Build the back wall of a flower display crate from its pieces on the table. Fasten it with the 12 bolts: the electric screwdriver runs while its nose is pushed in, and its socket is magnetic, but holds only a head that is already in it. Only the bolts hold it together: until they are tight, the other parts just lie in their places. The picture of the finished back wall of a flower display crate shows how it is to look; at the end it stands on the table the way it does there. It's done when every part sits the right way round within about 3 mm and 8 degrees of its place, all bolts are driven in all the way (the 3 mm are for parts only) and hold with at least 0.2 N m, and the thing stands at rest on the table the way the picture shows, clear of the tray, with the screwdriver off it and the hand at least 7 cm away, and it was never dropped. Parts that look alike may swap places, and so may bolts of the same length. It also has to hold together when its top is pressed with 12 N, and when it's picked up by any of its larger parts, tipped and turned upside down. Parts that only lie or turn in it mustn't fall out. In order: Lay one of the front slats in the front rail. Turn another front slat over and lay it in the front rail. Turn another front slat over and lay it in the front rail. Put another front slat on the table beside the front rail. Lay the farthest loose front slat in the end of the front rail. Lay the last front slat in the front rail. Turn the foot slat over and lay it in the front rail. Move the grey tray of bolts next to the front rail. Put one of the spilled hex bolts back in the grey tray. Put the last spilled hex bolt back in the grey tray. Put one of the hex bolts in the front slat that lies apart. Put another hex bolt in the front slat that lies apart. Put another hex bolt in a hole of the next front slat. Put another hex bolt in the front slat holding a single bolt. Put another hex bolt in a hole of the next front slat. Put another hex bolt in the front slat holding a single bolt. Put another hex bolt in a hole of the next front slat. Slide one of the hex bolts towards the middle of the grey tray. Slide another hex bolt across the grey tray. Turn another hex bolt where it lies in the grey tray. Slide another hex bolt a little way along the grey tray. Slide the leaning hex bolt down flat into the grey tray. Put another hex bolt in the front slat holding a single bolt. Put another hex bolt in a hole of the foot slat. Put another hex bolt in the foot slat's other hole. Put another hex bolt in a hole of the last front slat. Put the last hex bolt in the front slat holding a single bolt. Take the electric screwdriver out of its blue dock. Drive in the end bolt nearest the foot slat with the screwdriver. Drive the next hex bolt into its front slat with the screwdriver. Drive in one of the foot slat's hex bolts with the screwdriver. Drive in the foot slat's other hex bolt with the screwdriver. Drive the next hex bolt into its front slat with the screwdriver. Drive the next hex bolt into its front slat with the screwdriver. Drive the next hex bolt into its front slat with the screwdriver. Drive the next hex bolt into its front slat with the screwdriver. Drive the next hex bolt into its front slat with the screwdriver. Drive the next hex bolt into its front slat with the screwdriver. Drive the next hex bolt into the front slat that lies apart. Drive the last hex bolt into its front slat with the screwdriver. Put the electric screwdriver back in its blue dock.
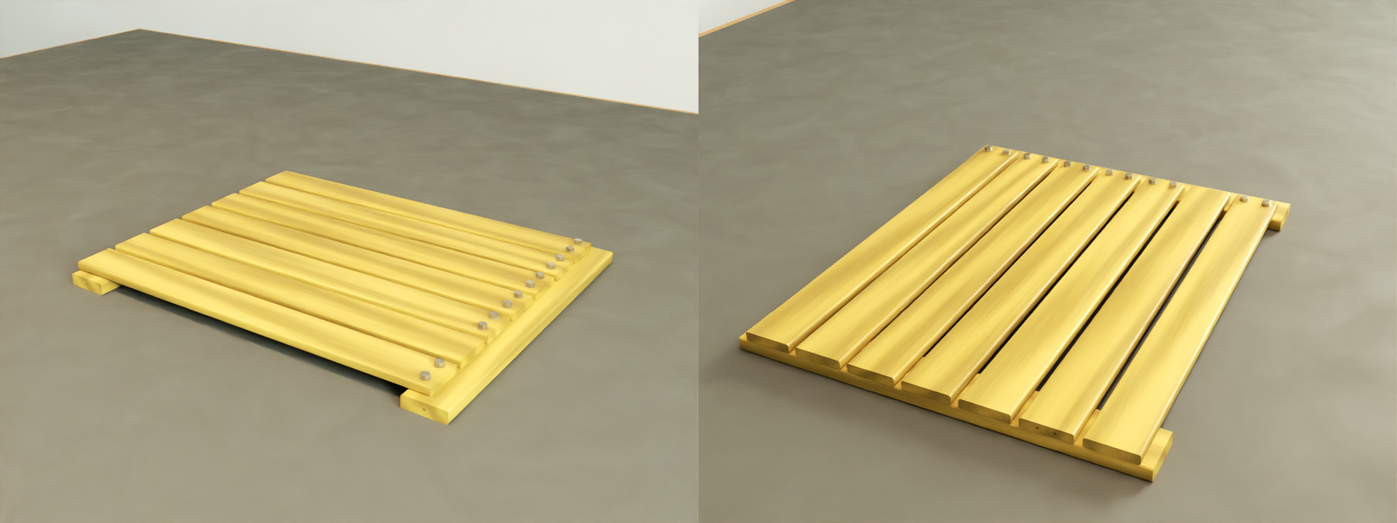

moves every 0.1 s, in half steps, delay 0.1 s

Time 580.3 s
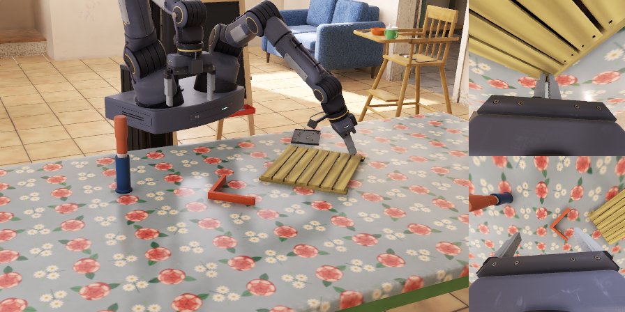C521 R472609636501600500587500549110e423522690 L599666697543590505486501599006e524565732

L498508503
L498510503
L500500503500500500500
hold
